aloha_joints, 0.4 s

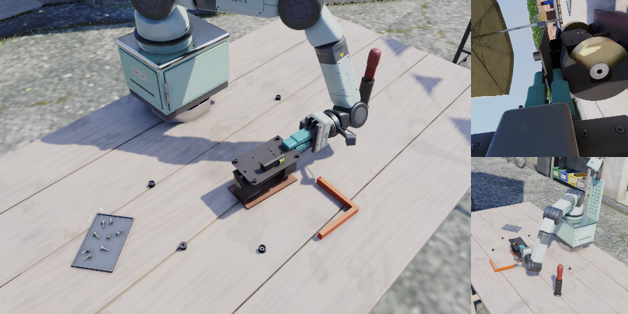R joints -31 83 -5 72 -52 101 -112, 441 -2 105, -15 -99 -1, 0 1 -100, 11. Camera 879 -612 814, -51 49 -71, 70 71 -1
[-0.542, 1.454, -0.095, 1.265, -0.906, 1.759, -1.959, 0.12]

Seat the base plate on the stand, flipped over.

[-0.543, 1.454, -0.096, 1.272, -0.909, 1.757, -1.958, 0.00]
